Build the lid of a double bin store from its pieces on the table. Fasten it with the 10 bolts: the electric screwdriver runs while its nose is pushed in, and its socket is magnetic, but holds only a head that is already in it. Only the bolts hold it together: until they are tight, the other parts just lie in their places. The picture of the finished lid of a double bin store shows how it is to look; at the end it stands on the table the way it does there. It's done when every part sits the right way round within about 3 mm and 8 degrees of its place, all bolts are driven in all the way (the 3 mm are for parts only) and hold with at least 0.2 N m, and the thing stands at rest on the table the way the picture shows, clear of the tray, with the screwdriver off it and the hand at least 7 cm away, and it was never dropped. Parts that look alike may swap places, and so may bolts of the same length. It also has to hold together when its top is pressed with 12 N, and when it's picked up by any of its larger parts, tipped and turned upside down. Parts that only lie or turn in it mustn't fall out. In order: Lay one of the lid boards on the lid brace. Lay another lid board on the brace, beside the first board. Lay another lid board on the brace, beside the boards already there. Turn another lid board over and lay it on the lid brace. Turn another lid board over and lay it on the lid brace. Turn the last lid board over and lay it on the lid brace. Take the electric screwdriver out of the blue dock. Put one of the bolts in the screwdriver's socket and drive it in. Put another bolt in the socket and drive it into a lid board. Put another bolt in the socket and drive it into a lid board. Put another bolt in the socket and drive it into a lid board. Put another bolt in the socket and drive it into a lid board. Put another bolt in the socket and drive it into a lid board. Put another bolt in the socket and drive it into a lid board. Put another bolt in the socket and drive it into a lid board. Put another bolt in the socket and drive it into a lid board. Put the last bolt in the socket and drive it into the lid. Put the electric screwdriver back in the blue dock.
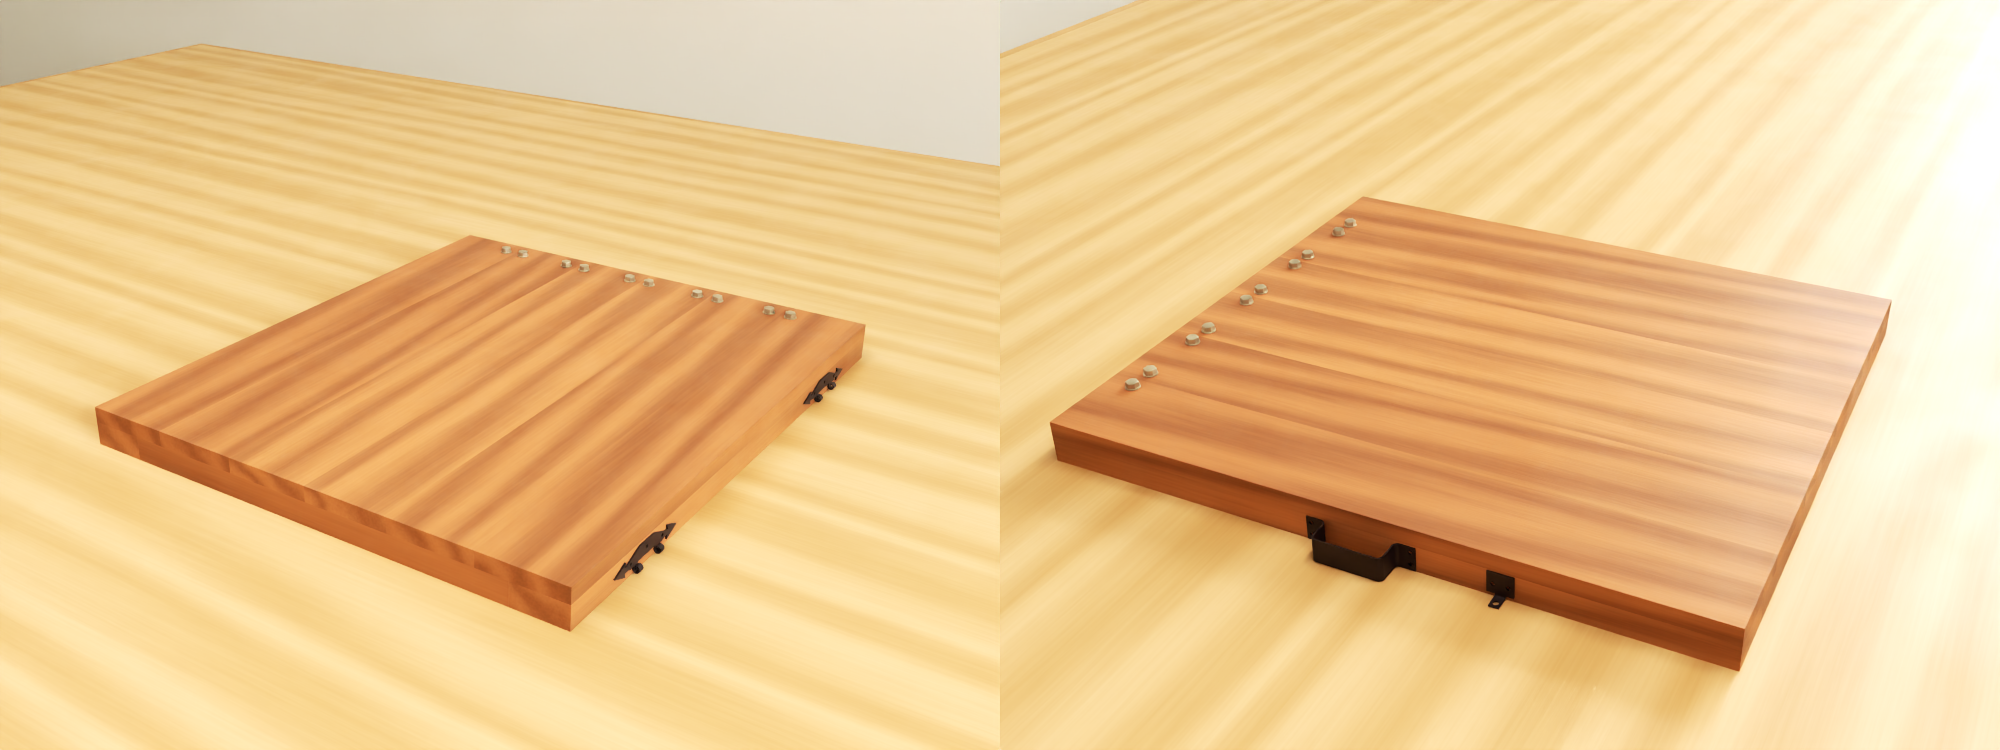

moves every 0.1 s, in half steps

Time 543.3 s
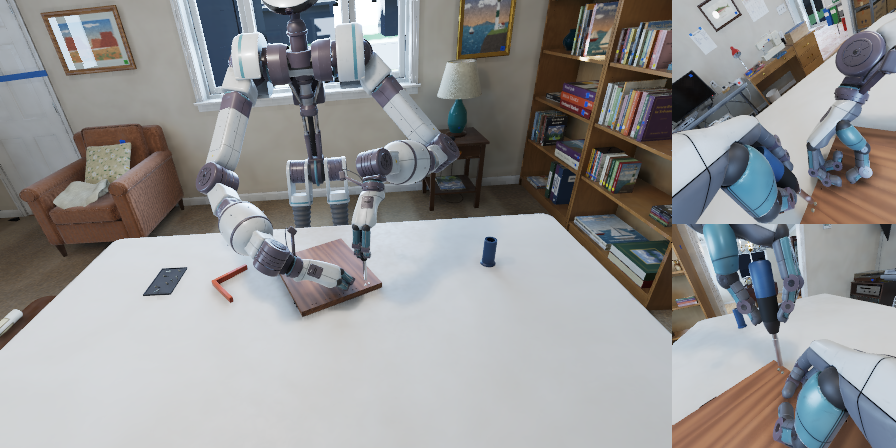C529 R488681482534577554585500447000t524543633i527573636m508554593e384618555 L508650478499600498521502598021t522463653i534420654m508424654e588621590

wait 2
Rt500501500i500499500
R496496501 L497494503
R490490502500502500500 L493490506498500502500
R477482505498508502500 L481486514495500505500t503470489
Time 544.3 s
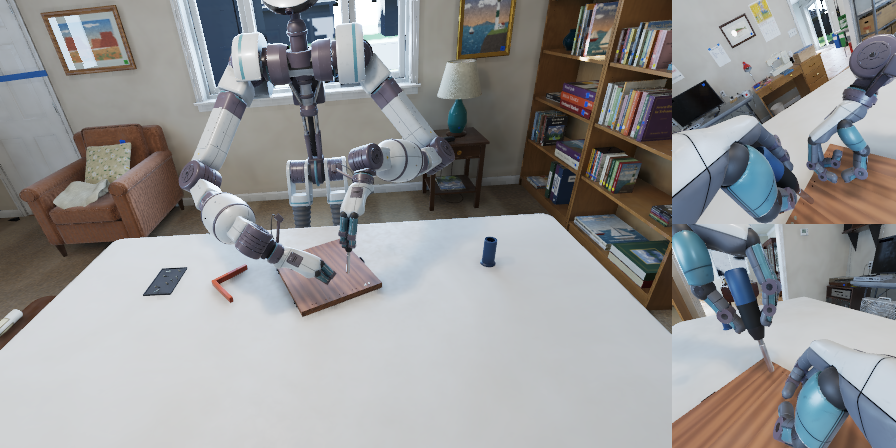C529 R473674484540580544574500433000t524544633i527572636m508554593e366618564 L496645487487598486517516597021t522463653i534420654m508424654e586626598

R412476517493532508500 L434492555477494525500
R409480515491532508500 L432496555478494523500
R408488519493532508500 L433502551480496521500
R407488516494532509500 L441502541483496518500
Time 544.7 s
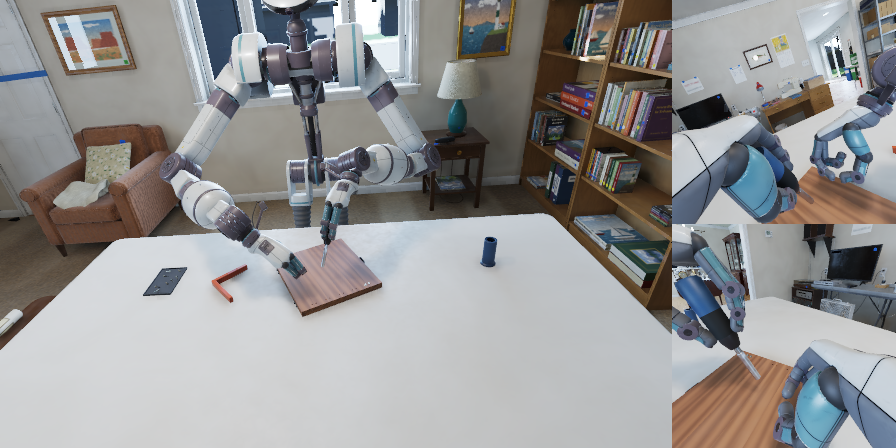C529 R453670487543585529555500417000t524544633i527572636m508554593e344614577 L481644497471591470509534594021t522463653i534421654m508424654e578637615

R409488513494532509500 L452500533486496513500e460530551
R409490513496532509500 L466500522491498508500
R407494514496532511500 L478502513
R409496513496534511500 L489500504498500502500
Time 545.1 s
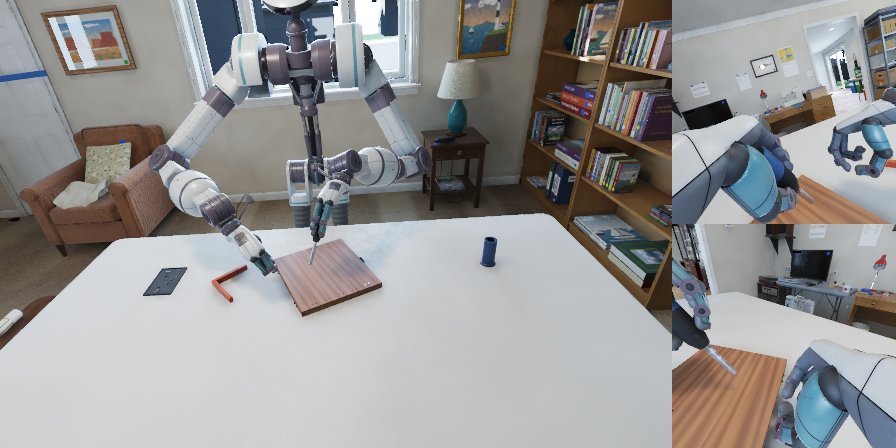C529 R433668489542590515533500406000t524544633i527572636m508554593e329609591 L474644501467588465506539592021t522463653i534421654m508424654e571642623

R409498515496534511500
R410498517499532513500
R411498515499532513500
R411500513499532513500
